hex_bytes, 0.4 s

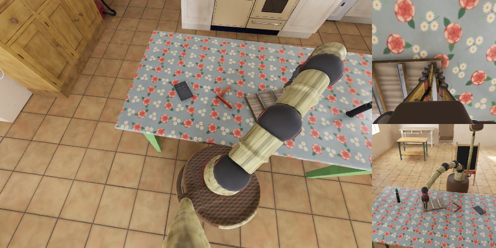R 695 804 625, 1 100 0, 98 -1 22, 5. Base. Camera 1623, 0 91 40, 100 0 0

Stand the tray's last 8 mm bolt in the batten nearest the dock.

801809837800800800F42800800800
